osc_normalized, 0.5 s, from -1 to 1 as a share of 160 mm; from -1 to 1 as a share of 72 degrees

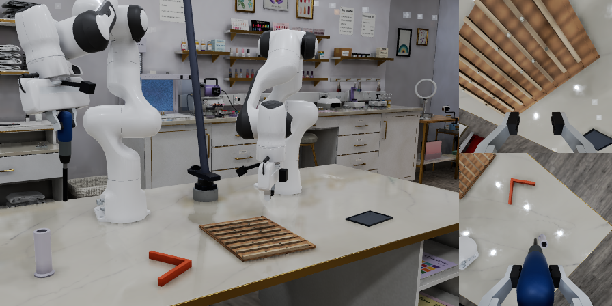R 417 -638 377, 22 18 -96, 61 -79 -1, 34. L 456 -36 131, 0 0 -100, -65 76 0, 40. Camera 1574 -923 509, -82 54 -17, 55 84 1

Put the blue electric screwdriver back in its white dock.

[-0.134, -0.348, -0.074, 0.025, -0.038, -0.154, 0.99, 0.000, -0.001, 0.000, 0.000, 0.000, 0.000, -0.01]
